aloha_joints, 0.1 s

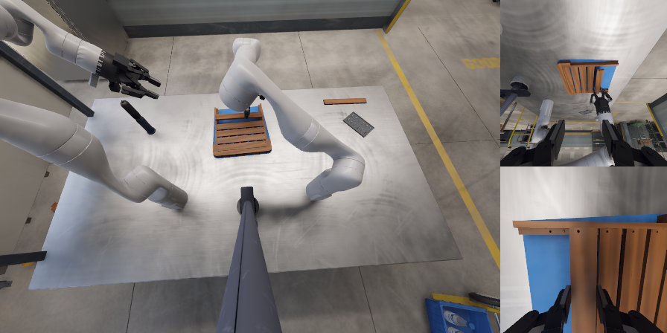R joints 63 61 63 82 -57 78 -81, 493 -18 70, -12 4 -99, -99 -5 12, 34. L joints -45 17 -17 99 -34 89 -55, 400 319 341, 0 -71 -70, 100 0 0, 53. Camera -104 -3 800, 36 -2 -93, -6 -100 0
[-0.781, 0.290, -0.297, 1.729, -0.596, 1.555, -0.953, 0.61, 1.101, 1.069, 1.101, 1.431, -0.996, 1.365, -1.416, 0.40]

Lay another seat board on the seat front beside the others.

[-0.781, 0.290, -0.297, 1.729, -0.596, 1.555, -0.953, 0.61, 1.100, 1.082, 1.089, 1.443, -1.008, 1.344, -1.407, 0.27]
